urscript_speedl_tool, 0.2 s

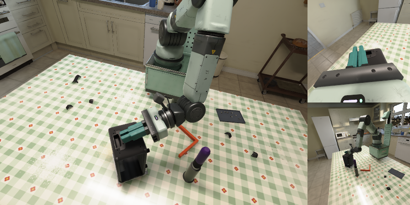R -51 406 259, -90 27 -35, -36 0 93, 6. Camera 651, 6 70 71, 100 -9 0

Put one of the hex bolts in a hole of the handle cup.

speedl(in_tool([-0.015, 0.051, 0.010, 0.00, 0.00, 0.00]), a=5)
rq_move(255)
